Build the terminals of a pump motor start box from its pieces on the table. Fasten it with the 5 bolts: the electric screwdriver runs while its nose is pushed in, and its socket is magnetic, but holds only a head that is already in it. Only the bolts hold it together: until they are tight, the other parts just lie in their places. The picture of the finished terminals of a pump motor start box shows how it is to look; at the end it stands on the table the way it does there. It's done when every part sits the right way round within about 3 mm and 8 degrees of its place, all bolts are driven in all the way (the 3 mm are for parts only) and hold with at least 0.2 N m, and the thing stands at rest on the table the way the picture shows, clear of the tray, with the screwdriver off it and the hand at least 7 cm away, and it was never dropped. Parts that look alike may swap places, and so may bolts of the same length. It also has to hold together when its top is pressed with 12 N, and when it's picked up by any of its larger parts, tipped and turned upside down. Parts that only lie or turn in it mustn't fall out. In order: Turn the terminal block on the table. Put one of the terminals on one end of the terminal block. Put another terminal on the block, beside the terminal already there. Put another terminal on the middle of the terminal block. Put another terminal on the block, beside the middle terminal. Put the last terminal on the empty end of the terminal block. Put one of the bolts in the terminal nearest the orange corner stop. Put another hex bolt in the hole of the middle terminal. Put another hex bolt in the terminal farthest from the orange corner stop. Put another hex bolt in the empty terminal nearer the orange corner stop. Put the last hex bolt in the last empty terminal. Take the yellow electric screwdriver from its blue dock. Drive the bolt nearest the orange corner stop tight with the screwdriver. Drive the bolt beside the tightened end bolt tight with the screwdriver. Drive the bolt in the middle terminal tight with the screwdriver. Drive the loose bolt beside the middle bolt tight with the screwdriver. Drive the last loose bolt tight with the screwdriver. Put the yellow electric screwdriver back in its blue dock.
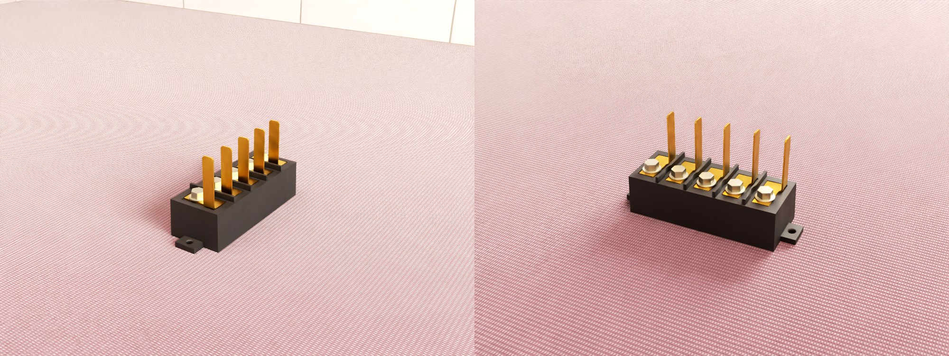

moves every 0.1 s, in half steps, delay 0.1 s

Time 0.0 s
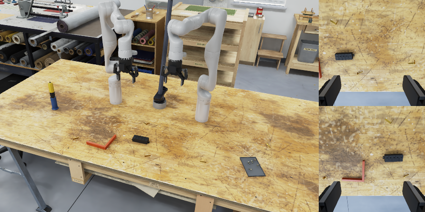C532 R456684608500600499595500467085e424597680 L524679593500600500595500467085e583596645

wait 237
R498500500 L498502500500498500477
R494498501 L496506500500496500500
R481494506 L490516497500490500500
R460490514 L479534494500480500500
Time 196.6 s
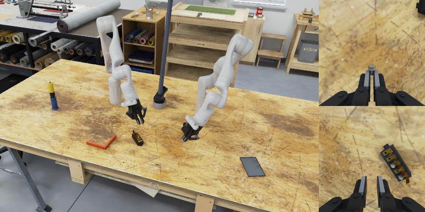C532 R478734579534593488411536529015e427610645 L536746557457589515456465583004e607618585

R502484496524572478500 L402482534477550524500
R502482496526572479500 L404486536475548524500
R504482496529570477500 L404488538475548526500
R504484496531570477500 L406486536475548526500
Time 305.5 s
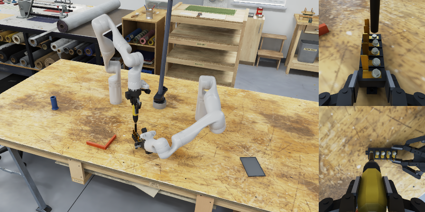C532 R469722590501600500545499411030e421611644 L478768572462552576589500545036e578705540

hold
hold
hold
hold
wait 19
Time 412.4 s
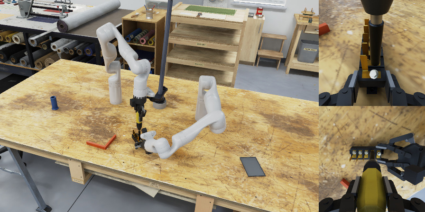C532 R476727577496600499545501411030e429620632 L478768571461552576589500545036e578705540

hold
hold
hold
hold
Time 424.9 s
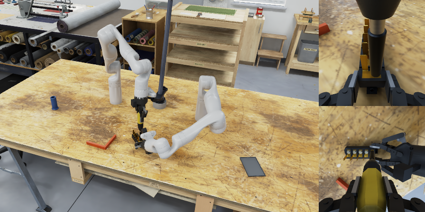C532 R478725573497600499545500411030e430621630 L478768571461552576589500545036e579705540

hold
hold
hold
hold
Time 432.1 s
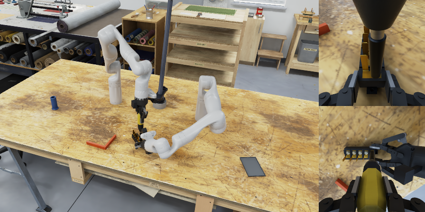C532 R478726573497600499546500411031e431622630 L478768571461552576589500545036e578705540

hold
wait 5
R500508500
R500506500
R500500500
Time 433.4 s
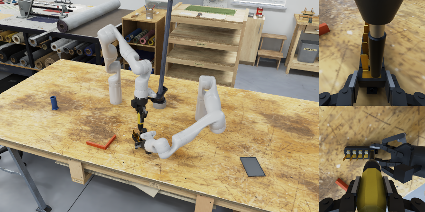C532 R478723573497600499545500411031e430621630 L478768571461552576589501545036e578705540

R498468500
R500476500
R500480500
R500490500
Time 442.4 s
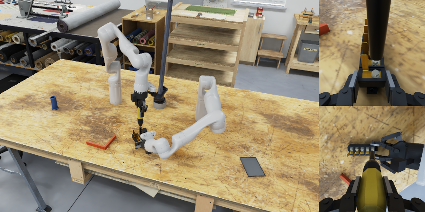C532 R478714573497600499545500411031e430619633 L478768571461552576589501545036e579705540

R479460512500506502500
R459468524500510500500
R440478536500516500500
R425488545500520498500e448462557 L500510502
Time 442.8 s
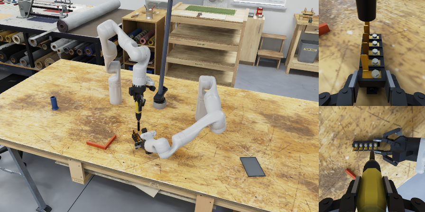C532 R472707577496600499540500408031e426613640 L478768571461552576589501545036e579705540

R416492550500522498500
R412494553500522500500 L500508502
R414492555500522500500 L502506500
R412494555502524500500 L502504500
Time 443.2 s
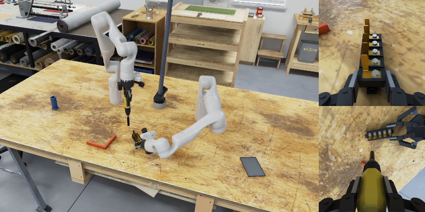C532 R455705588497600499525500403031e417605656 L478768571461553576589501545036e579705540

R410496555502524500500
R412496555502522500500 L500502500
R410496555500522500500
R408496555500524500500
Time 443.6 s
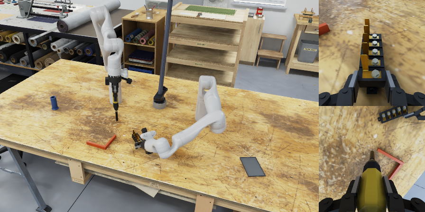C532 R436705599497600500508500400031e413600672 L478768571461553576589500545036e579705540

R410496555502524500500 L500500500500500500500
R412492553502522500500
R412492553502522500500
R412492553500524502500
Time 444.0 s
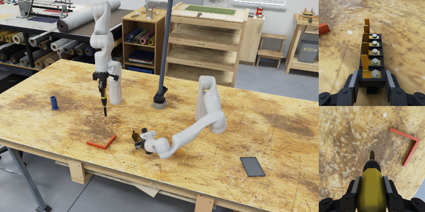C532 R416704611498600500491500400031e415597686 L478768571461553576589501545036e579705540

R412494555500524502500
R412494555500522500500
R412492555502522500500 L500500500500500500505
R412492555502524500500
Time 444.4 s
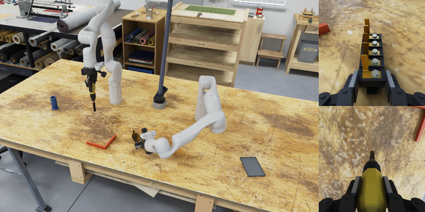C532 R398703623498600500475500403031e419596694 L478768571461553576589501545036e579705540

R412492553502524502500
R412494551500522502500
R414492551500522500500
R412494551500524500500
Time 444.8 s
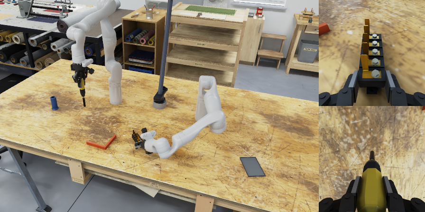C532 R379702634498600501459500409031e420596696 L478768571461553576589501546036e579705540

R412496551502524502500
R410498553502522502500
R410496553502522500500
R412496555500524500500
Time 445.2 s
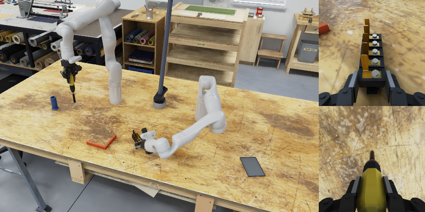C532 R360702645498600502444501417031e415596694 L478768571461553576589501546036e579705540

R414496555500524502500
R414498555500522502500
R412496553502522500500
R410494555502522500500
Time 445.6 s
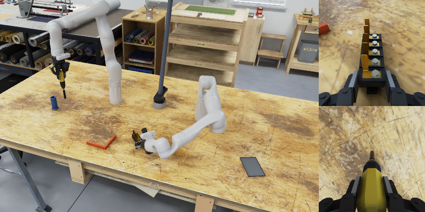C532 R342701657498600502431500428031e407598692 L478768571461553576589501546036e579705540

R412496553500522502500
R422502550500522502500
R435514542502518502500
R455532526502512502500
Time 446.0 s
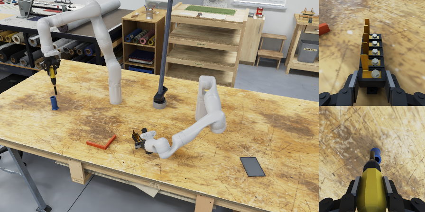C532 R324701668499600503420501440031e396600690 L478768571461553576589501546036e579705540

R474548513
R489558505500502500500
R496562502
R500566498
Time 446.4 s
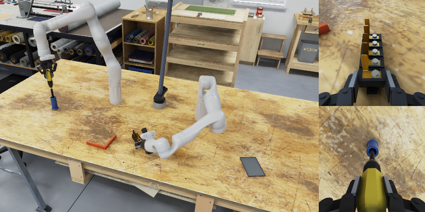C532 R319712671498600504417501444031e389603688 L478768571461553576589501546036e579705540

R502564498
R502554498
R502542498e480508502
R502532498
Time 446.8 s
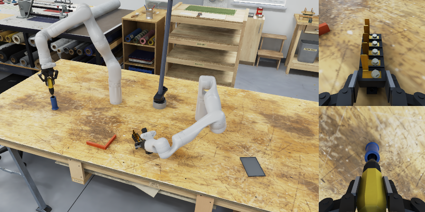C532 R319725671498600504418501443031e384605687 L478768571461553576589501546036e579705540

R502526500
R500518500
R500512500
hold
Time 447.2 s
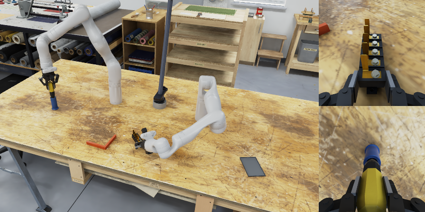C532 R319731671498600503417501444031e382606687 L478768571461553576589501545036e579705540

R500500500
hold
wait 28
R500500500500500500524 L500500500500500500518
hold
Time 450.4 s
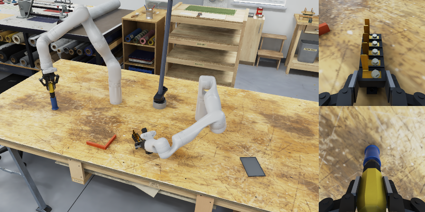C532 R319731671498600503418500443031e382606687 L478768571461553576589501545039e579705540

hold
hold
hold
hold
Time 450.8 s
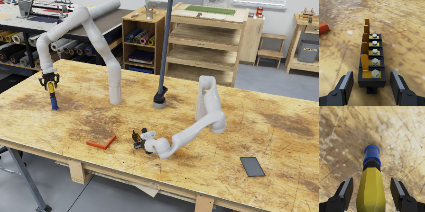C532 R319731671498600503418500443055e382606687 L478768571461553576589501545055e579705540

hold
R500496500 L502500498
R500488500 L505496494
R498472498 L510488485
R500458498 L513482475
R500442500 L517478468
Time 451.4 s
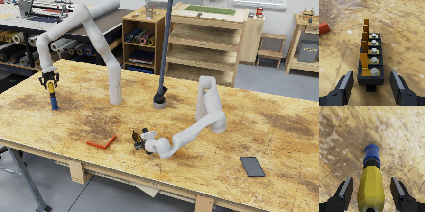C532 R319727671498600503417500443055e385605688 L479766569461553576589501546055e580704540

R500434502 L520474466
R500434502 L524466462
R502444502 L528460461
R500458500 L540452462e520480500
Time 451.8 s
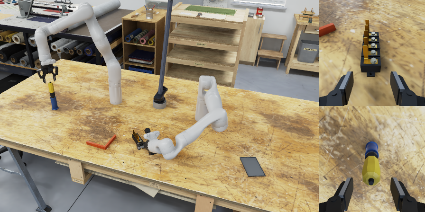C532 R319714671498600503418500443055e390602690 L484760561461553576589501546055e581700540

R500474500 L550442465
R502488500 L554434465
L552432467
L545440471
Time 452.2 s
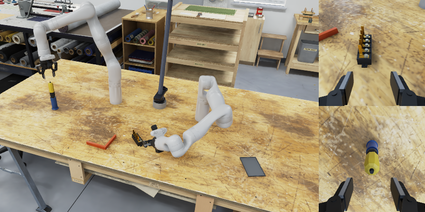C532 R319708671498600503418500443055e392602690 L494748554461553575589501546055e588693540

L535456477
L520474486
L509488493
L502496498
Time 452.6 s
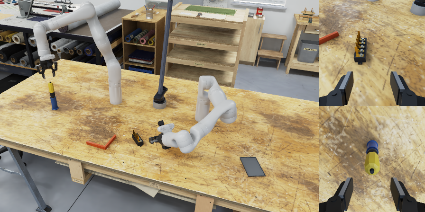C532 R319709671498600503418500443055e391602690 L500739549461553575589501546055e590689541

hold
L500500502
hold
hold
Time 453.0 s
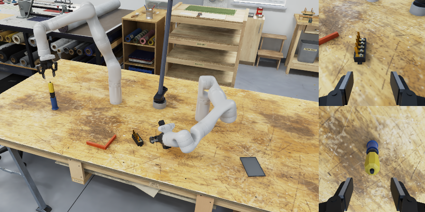C532 R319709671498600503418500443055e391602690 L500739549461553576589501546055e590689541

hold
hold
hold
hold
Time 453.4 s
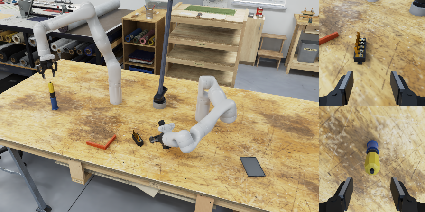C532 R319709671498600503418500443055e391602690 L500739549461553576589500546055e590689541

hold
hold
hold
hold
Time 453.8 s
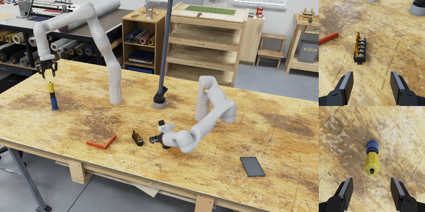C532 R319709671498600503418500443055e391602690 L500739549461553576589500546055e590689541

done
